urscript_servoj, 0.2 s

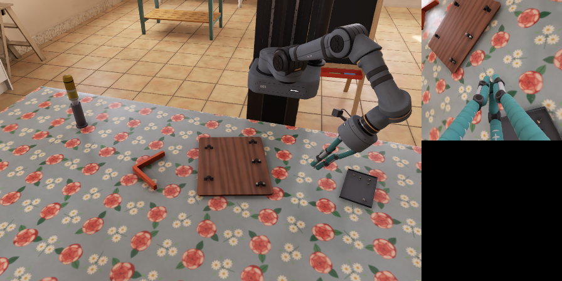R joints -28 -17 51 77 -51 93 -68, 524 227 56, 1 -55 -84, -100 -8 4, 10. Torso joints 647. Base. Camera 1396 147 766, -76 -25 -60, -31 95 -1
servoj([-0.4803, -0.2917, 0.8926, 1.3357, -0.8959, 1.6203, -1.1852])
rq_move(236)
set_torso([0.647])
set_base([0.000, 0.000, 0.0000])

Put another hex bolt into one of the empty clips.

servoj([-0.4744, -0.3071, 0.9054, 1.4351, -0.9872, 1.6457, -1.3995])
rq_move(240)
set_base([0.000, 0.000, 0.0001])
